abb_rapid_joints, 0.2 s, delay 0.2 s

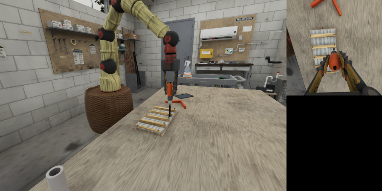R joints 11 5 28 98 0 48 83, 545 -99 939, 2 0 -100, 100 -8 2, 33. Torso joints 141. Base. Camera 712 -817 1141, -41 86 -29, 91 42 -3
MoveAbsJ [11.0,5.2,27.8,98.1,0.2,47.8,83.3], vmax, fine, tool0;
g_MoveTo 33.5;
Set_torso [140.7];
Set_base [0.0,0.0,0.0];

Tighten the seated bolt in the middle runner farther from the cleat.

MoveAbsJ [10.9,5.2,27.7,98.0,0.2,48.0,83.5], vmax, fine, tool0;
g_MoveTo 24.0;
